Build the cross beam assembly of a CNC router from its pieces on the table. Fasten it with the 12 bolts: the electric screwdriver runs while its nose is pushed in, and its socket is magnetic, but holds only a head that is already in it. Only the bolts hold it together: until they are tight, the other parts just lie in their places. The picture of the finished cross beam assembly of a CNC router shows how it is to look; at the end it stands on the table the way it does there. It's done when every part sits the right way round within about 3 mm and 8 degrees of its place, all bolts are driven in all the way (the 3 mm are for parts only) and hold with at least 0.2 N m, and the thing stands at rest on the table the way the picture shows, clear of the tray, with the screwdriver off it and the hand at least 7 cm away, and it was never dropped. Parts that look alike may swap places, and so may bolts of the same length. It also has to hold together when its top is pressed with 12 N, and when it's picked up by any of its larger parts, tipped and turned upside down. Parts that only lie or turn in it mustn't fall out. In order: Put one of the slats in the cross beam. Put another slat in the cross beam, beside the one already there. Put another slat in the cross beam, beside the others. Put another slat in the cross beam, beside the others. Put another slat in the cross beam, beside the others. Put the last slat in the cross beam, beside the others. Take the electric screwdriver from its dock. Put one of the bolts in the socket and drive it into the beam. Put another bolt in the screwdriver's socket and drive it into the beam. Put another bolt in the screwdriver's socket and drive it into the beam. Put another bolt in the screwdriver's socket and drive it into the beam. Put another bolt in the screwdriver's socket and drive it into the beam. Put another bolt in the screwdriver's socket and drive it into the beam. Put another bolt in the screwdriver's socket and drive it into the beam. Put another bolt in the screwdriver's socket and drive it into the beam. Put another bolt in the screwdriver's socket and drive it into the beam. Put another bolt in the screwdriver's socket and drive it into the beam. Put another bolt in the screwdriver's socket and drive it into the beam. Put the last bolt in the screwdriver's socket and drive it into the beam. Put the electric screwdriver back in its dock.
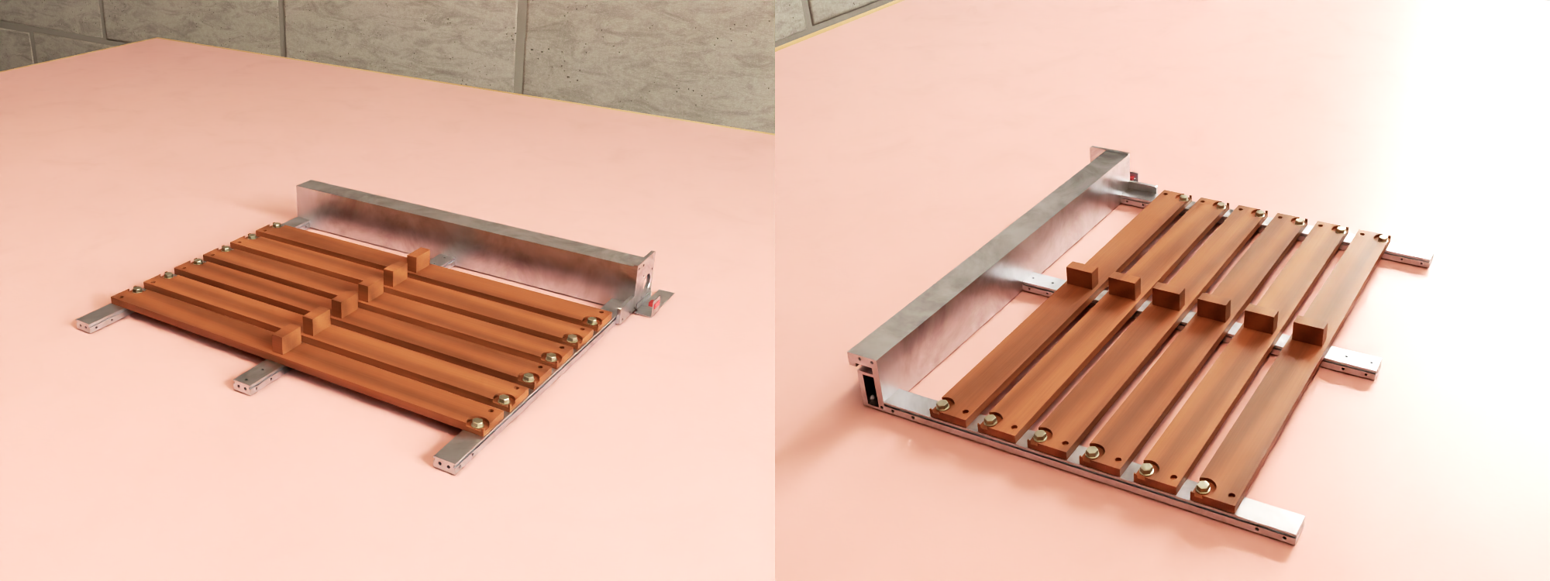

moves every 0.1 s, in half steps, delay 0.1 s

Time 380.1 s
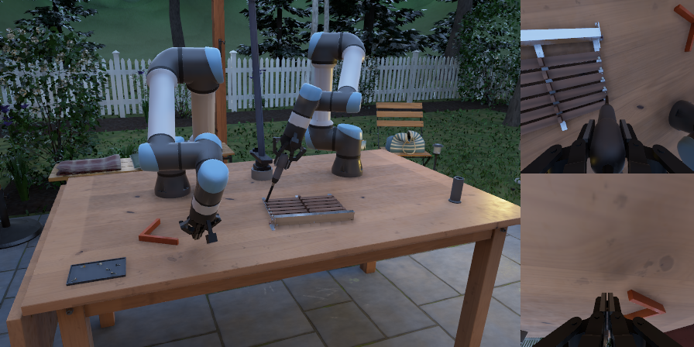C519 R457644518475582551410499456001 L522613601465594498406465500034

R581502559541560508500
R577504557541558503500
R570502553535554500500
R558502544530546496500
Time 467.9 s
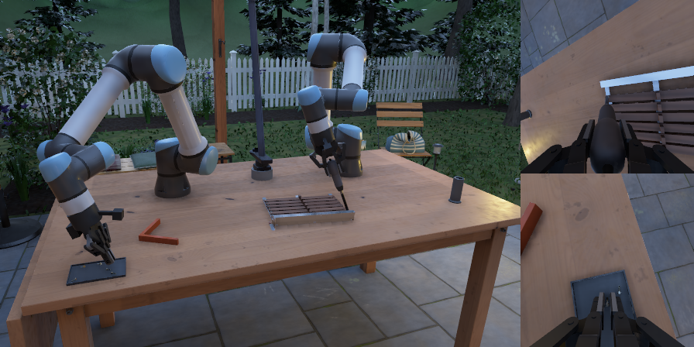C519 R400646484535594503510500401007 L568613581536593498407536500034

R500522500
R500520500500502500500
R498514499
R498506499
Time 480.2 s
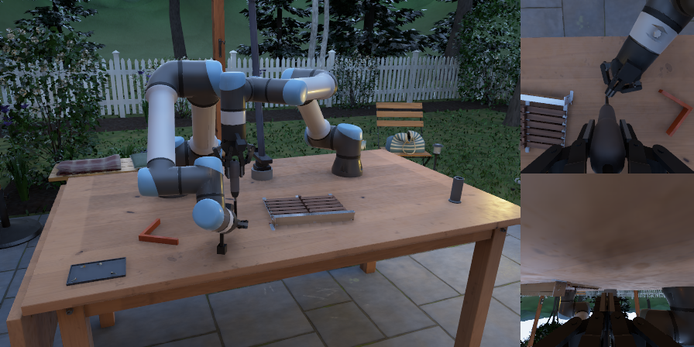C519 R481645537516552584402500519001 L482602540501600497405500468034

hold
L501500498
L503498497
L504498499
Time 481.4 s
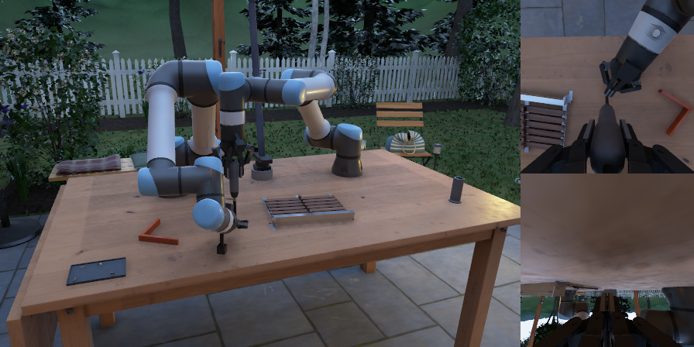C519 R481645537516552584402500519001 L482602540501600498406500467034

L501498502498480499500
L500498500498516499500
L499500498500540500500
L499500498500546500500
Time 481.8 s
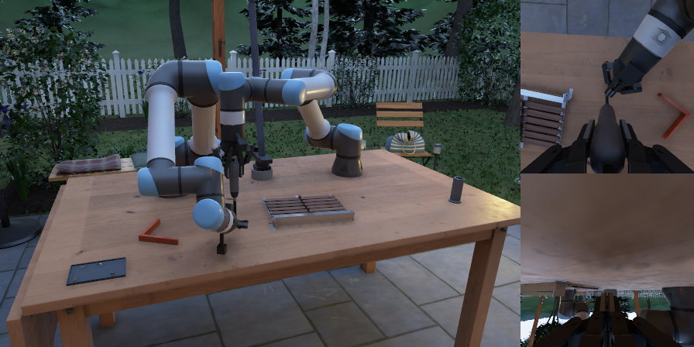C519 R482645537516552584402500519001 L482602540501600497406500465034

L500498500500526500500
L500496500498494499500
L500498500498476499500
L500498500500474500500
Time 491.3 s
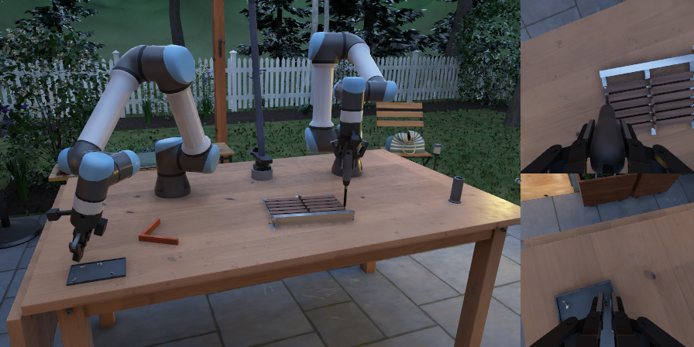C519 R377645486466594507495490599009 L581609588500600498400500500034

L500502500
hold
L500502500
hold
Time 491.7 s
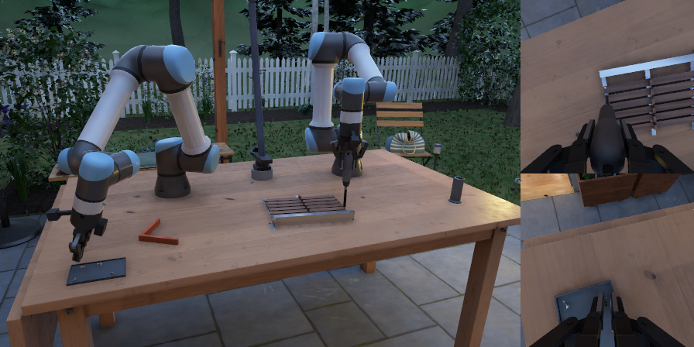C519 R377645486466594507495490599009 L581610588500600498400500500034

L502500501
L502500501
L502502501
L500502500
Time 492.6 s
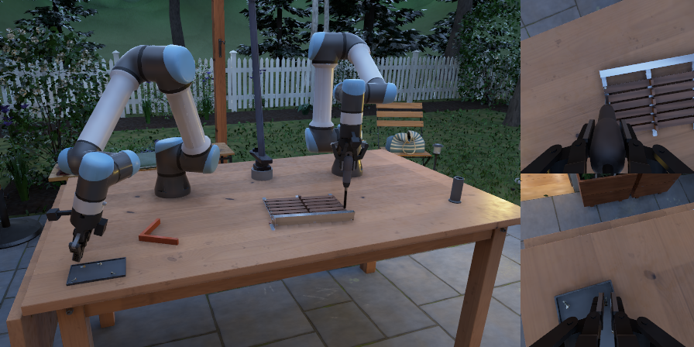C519 R377645486466594507495490599009 L581611588500600498400500500034

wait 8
L498500501
L496500501
L496500501
L498500499
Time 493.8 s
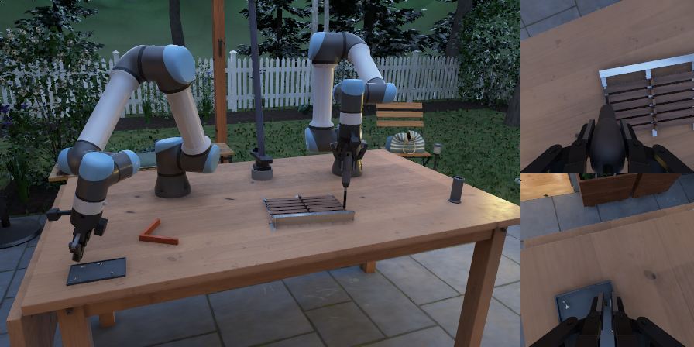C519 R377645486466594507495490599009 L581611589501600497400501500034

L499500498
L501500496
L503500497
L504500499
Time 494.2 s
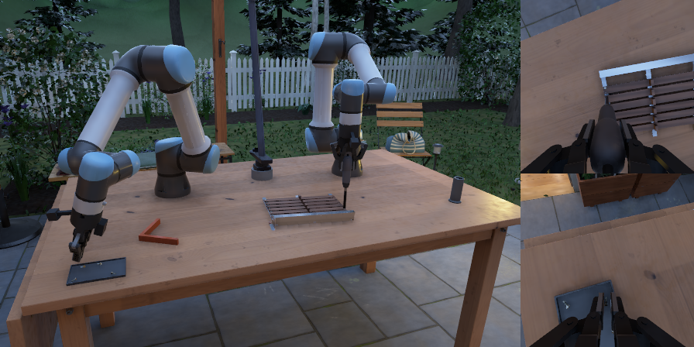C519 R377645486466594507495490599009 L581611588501600498400501500034

L503500503
hold
L499500502
L498500501
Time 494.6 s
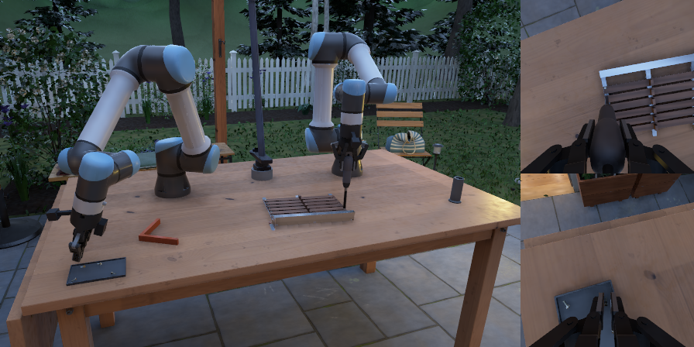C519 R377645486466594507495490599009 L581611588500600497400500500034

L496500499
hold
L501500498
hold
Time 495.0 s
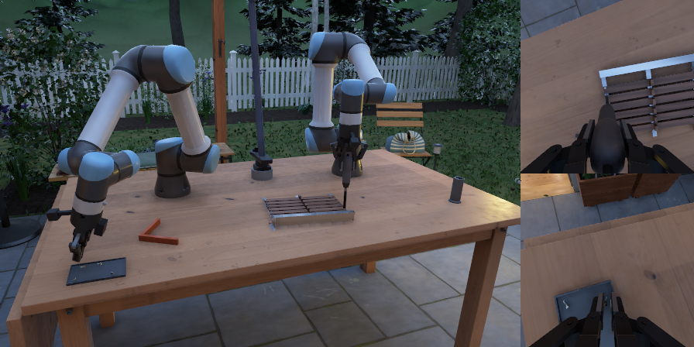C519 R377645486466594507495490599009 L581611588501600498400501500034

hold
hold
hold
hold
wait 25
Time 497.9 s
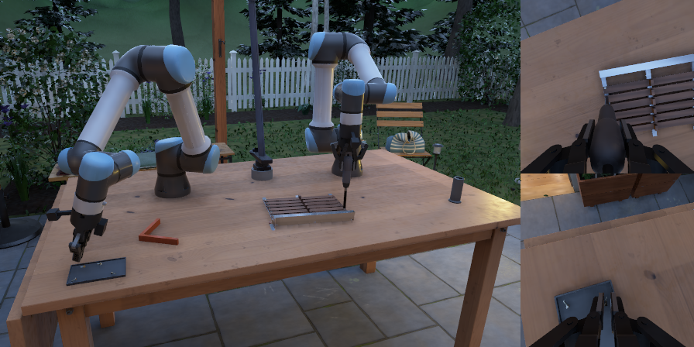C519 R377645486466594507495490599009 L581611588500600498400500500034

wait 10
L500502500
R500502500 L502504501
R500506500 L502506501
R498512499 L500508500
R498518499 L500508500
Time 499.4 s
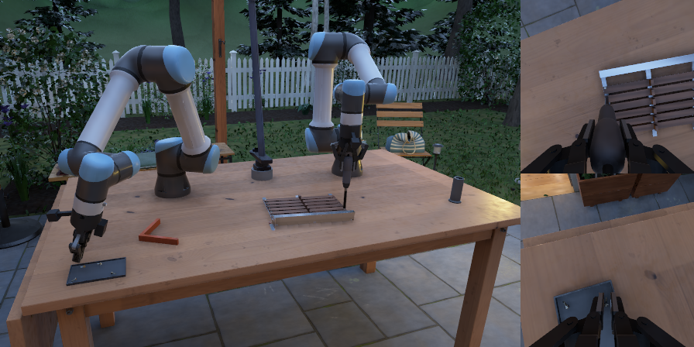C519 R377645486466594507495490599009 L581611588500600498400500500034

R499524502 L500508500
R501522502 L500508500
R500516500 L500508500
R500508500 L499508502
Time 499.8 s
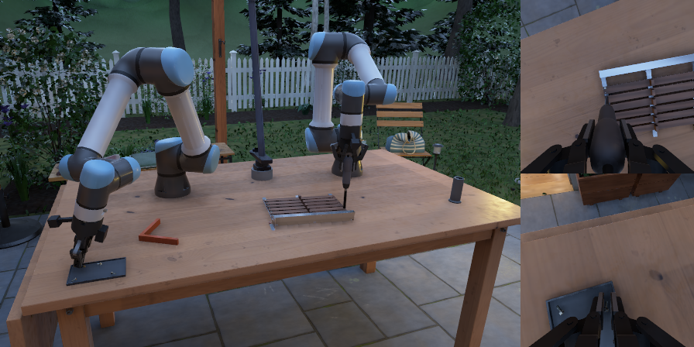C519 R377650486466594508495490599009 L581612588500600498400500500034

R500504500
hold
R500504500 L502508501
L502510501
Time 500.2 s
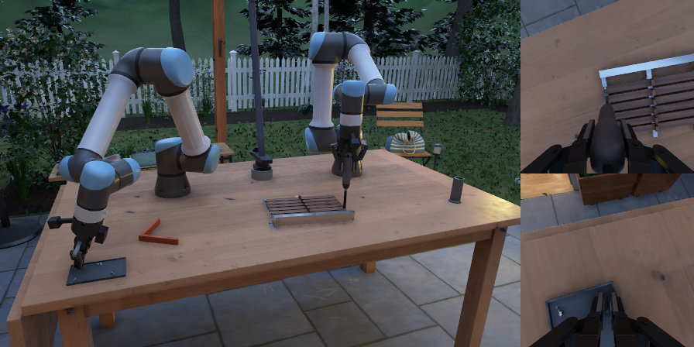C519 R377650486466594507495490599008 L581612588500600498400500500034

R500504500500500500492
hold
L499508502
hold
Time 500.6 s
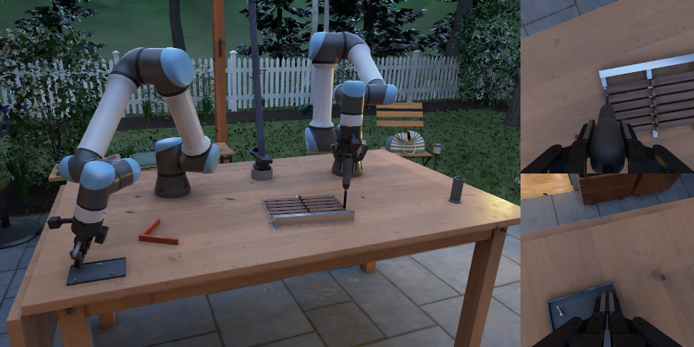C519 R377650486466594507495491599001 L581612588500600498400500500034

L500508500
L500508500
hold
L499510502
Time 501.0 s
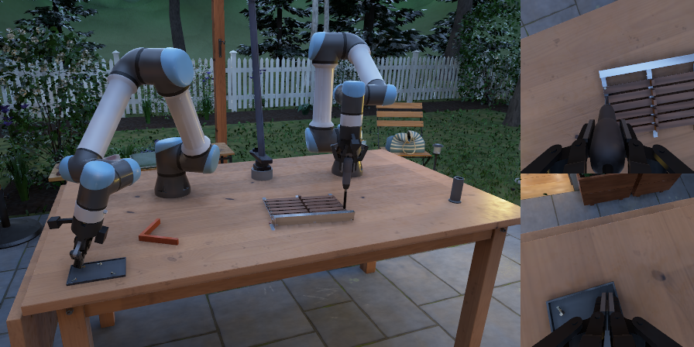C519 R377650486466594507495491599001 L581612588500600498400500500034

hold
hold
hold
L499510502
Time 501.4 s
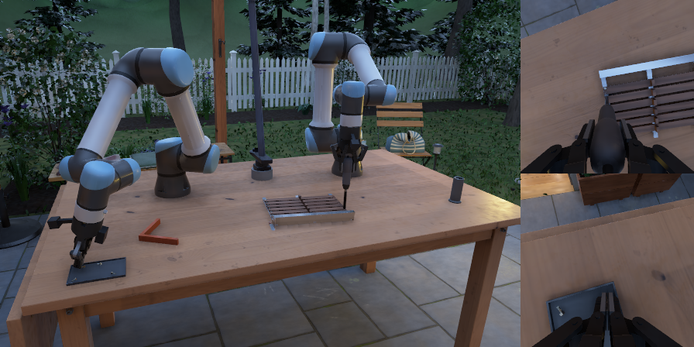C519 R377650486466594507495491599001 L581613588500600498400500500034

R501504502
R501496502
R501486502
R499482502
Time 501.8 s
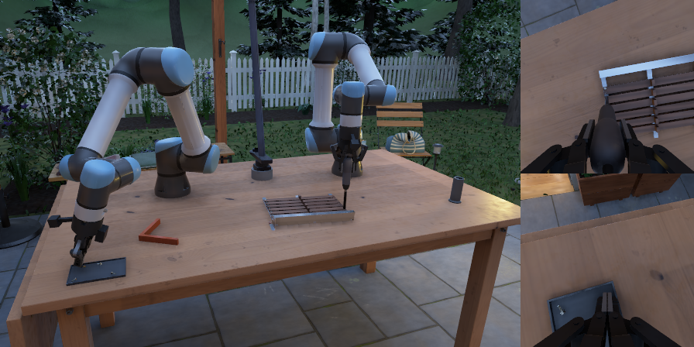C519 R377649486466594507495491599000 L581613588500600498400500500034

R500476500
R500502500 L500498500
hold
hold
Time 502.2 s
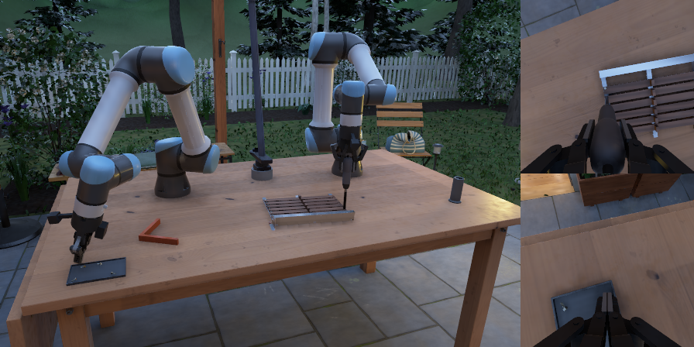C519 R377648487466594508495490599000 L581612588500600498400500500034

hold
hold
hold
hold
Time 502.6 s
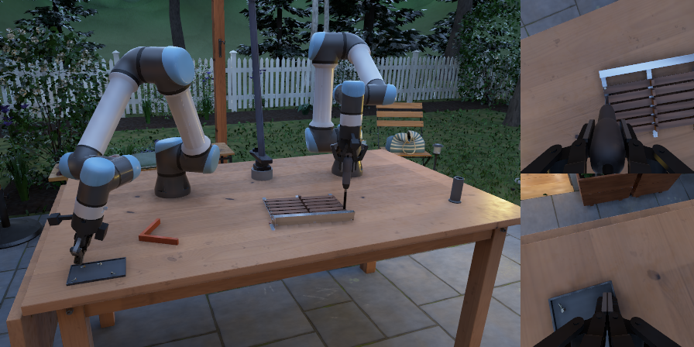C519 R377648487466594507495490599000 L581612588500600498400500500034

L499506502
hold
L500506500
L500508500
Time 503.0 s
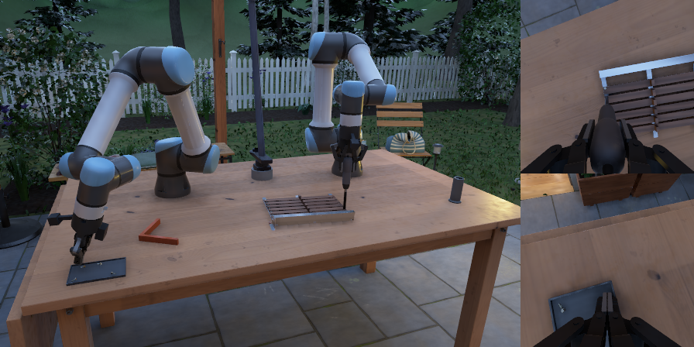C519 R377648487466594507495490599000 L581612588500600498400500500034

hold
L500508500
L500510500
hold
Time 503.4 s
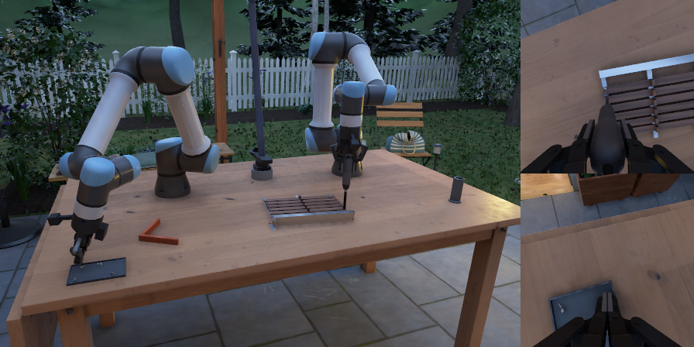C519 R377648487466594507495490599000 L581613588500600498400500500034

L499510502
L499510502
hold
hold
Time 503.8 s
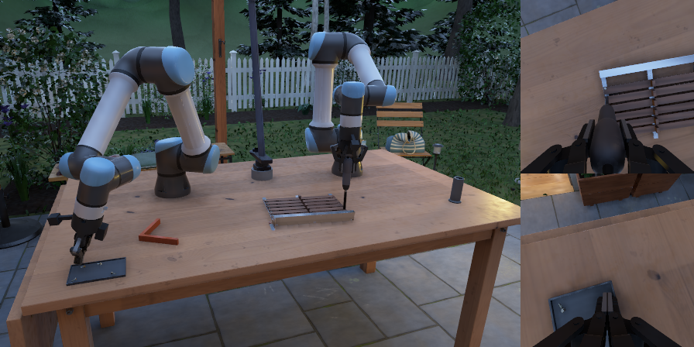C519 R377648487466594507495490599000 L581613588500600498400500499034

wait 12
R500498500
R500494500
R500488500
R500484500
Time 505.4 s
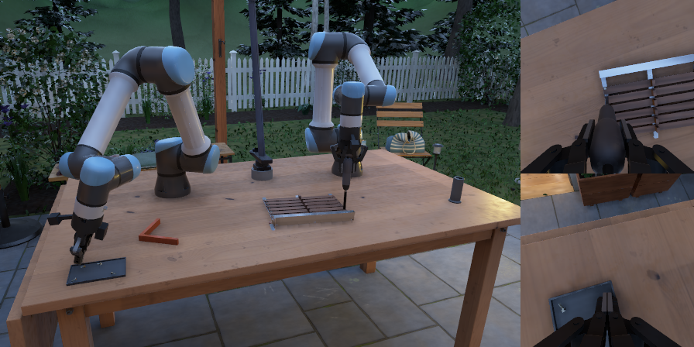C519 R377648487466594507495490599000 L581613588500600498400500500034

R500484500
R500490500
R500496500500500500514
R500498500500500500509
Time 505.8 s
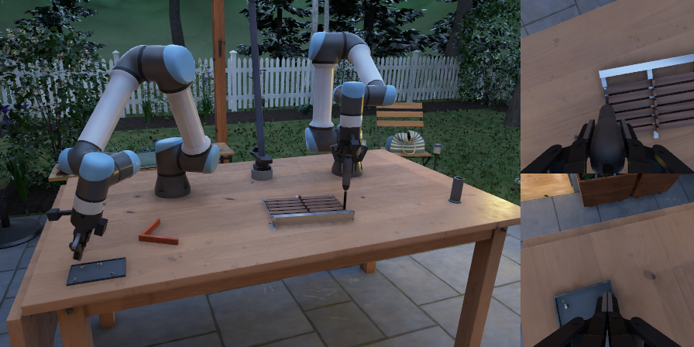C519 R377645487466594507495491599000 L581613588500600498400500500034

hold
R500500500
hold
hold
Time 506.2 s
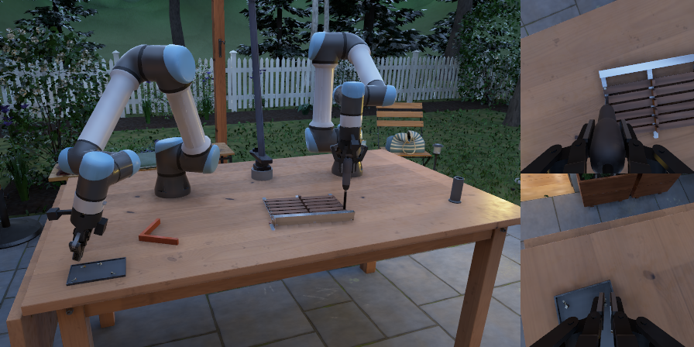C519 R377644487466594507495491599008 L581613588500600498400500500034

hold
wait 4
L499504502
L499496502
L496496501499500496500
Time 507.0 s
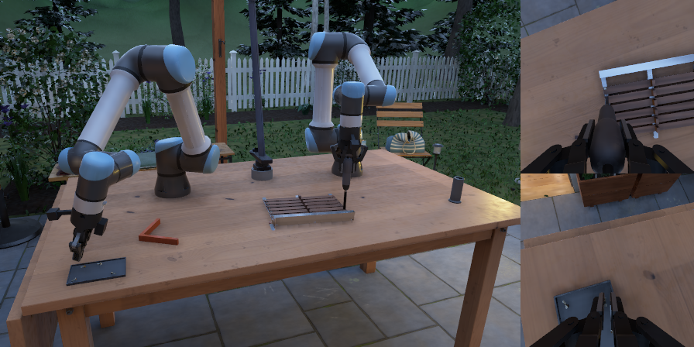C519 R377644487466594507495491599008 L581613588500600498400500500034

L489500501500500492500
L483500501499500487500
L477502502499500483500
L473504501500502479500
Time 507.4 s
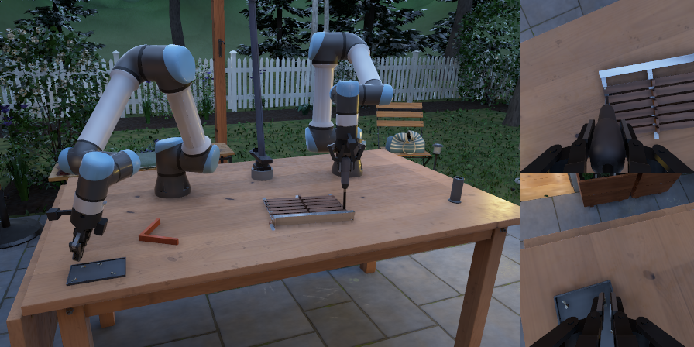C519 R377644487466594507495491599008 L579612588506600497400506499034

L471504498500502479500
L471504498500500477500
L469506499498500477500
L473504499500500479500
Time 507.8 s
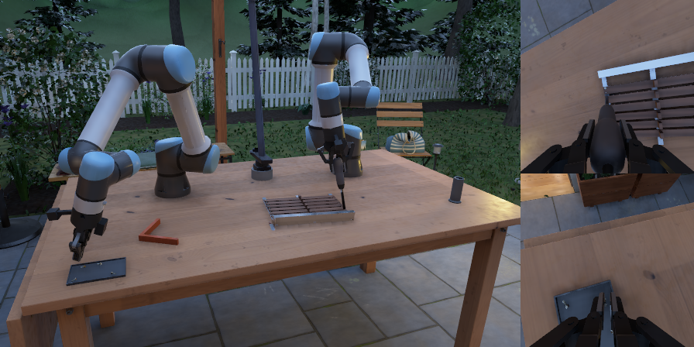C519 R377644487466594507495491599008 L572613588522598498402522500034

L477502500499500483500
L485498500499500487500
L489496501500500492500
L494494498
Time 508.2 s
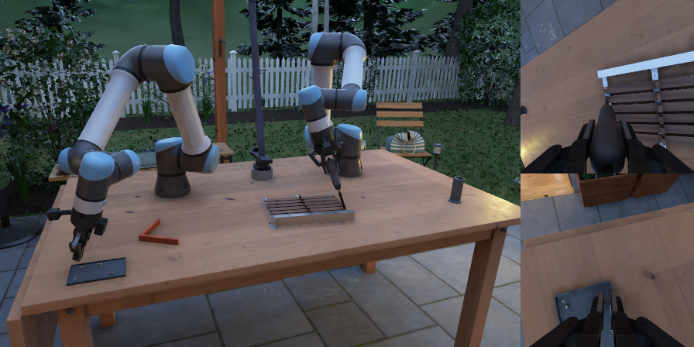C519 R377644487466594507495491599008 L568614588535594497406535500034

L498490499499500498500
hold
hold
hold
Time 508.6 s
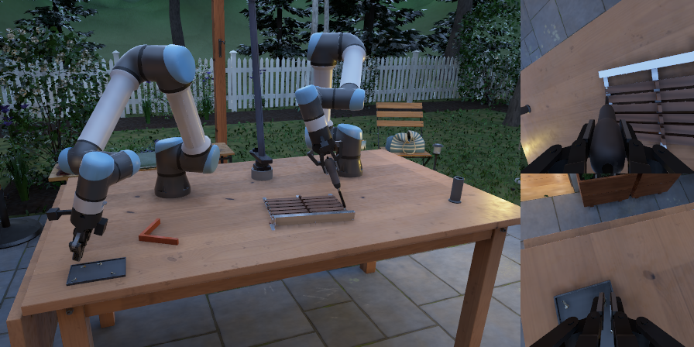C519 R377644487466594507495491599008 L567613588536593497407536500034

hold
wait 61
R500502500
R500504500
R500510500
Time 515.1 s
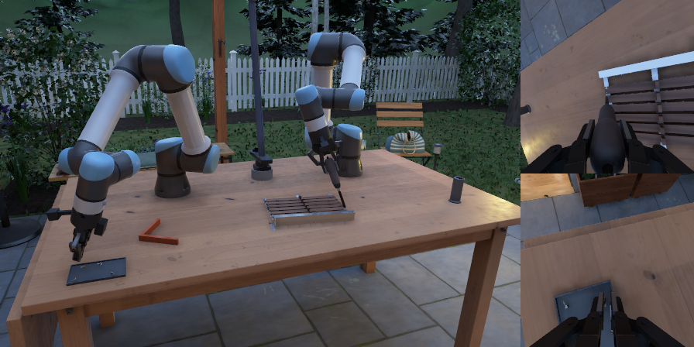C519 R377645487466594507495491599008 L567613588536593497407536500034

R501516498
R501522498
R501522498
R500518500
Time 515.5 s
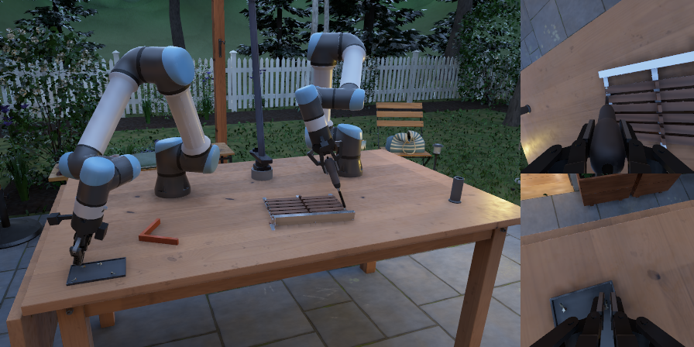C519 R377648486466594507495490599008 L567613588536593497407536500034

R500512500
hold
R500502500
R500504500
R500506500
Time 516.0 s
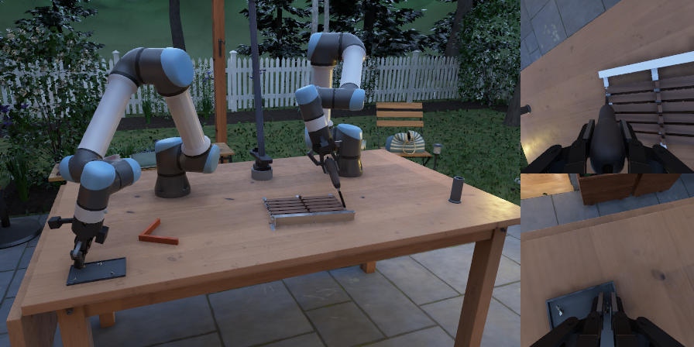C519 R377651486466594507495491599007 L567613588536593497407536500034

hold
R500506500500500500492
hold
hold
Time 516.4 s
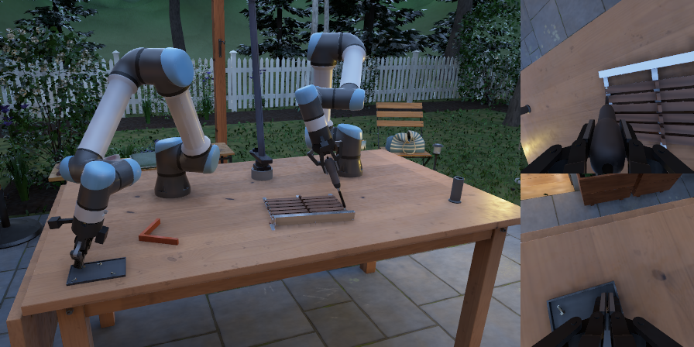C519 R377651486466594507495491599001 L567613588536593497407536500034

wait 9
R501500502
R501492502
R502482501
R500474500
